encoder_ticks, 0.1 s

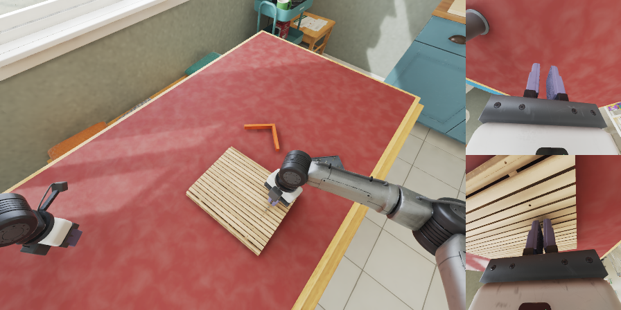R joints 61 39 -83 103 77 -80 -68, 461 -140 45, -13 15 -98, -76 -65 0, 6. L joints 64 89 -83 129 77 -76 33, 330 420 129, 0 0 -100, -15 -99 0, 16. Torso joints 386. Base. Head 0 58. Camera 229 0 681, 54 0 -84, 0 -100 0
2747,2489,1108,3218,2924,1140,1269,6,2775,3057,1103,3518,2924,1186,2427,16,386,0,0,2048,2045,2704

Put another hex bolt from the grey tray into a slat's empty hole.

2745,2489,1108,3220,2922,1141,1270,0,2775,3057,1103,3518,2924,1186,2427,16,386,0,0,2048,2044,2704
